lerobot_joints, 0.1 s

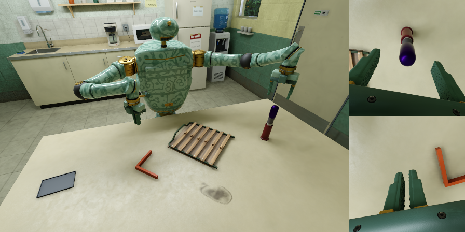R joints 85 55 -71 122 -138 125 -108, 430 -233 173, -1 0 -100, 77 64 0, 9. L joints 100 56 -62 60 134 -146 5, 558 509 281, 1 0 -100, 82 57 1, 80. Torso joints 260. Base. Camera 1192 -207 692, -81 19 -55, 25 97 -3
{"right_j1.pos": 85.2, "right_j2.pos": 54.6, "right_j3.pos": -70.7, "right_j4.pos": 122.2, "right_j5.pos": -137.9, "right_j6.pos": 124.6, "right_j7.pos": -107.8, "right_grip.pos": 8, "left_j1.pos": 99.6, "left_j2.pos": 56.1, "left_j3.pos": -62.3, "left_j4.pos": 60.4, "left_j5.pos": 134.2, "left_j6.pos": -145.6, "left_j7.pos": 4.7, "left_grip.pos": 72, "t1.pos": 260.5, "forward.pos": 0.0, "left.pos": 0.0, "turn_left.pos": 0.0}

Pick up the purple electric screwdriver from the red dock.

{"right_j1.pos": 85.1, "right_j2.pos": 54.5, "right_j3.pos": -70.7, "right_j4.pos": 122.1, "right_j5.pos": -137.9, "right_j6.pos": 124.5, "right_j7.pos": -107.9, "right_grip.pos": 8, "left_j1.pos": 97.3, "left_j2.pos": 56.4, "left_j3.pos": -59.8, "left_j4.pos": 58.2, "left_j5.pos": 131.3, "left_j6.pos": -145.3, "left_j7.pos": -3.4, "left_grip.pos": 72, "t1.pos": 260.5, "forward.pos": 0.0, "left.pos": 0.0, "turn_left.pos": 0.0}
